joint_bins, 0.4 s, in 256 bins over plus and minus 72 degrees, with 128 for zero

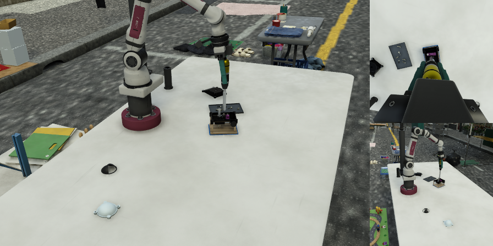R joints -11 8 113 -16 58 -15, 360 69 983, 15 3 -99, 17 -99 0, 31. Camera 815 -1242 1535, -39 79 -47, 91 42 -4

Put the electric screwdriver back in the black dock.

119 130 124 126 134 142 0
